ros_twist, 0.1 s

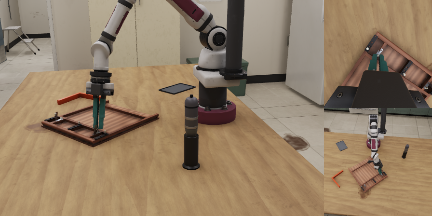R 410 115 803, 11 24 -96, 95 -32 3, 6. Camera 360 1285 1254, -13 -94 -33, -99 14 -2

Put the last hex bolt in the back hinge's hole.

twist: {linear: {x: 0.000, y: 0.000, z: 0.000}, angular: {x: 0.00, y: 0.00, z: 0.00}}
gripper: {position: 0.004}
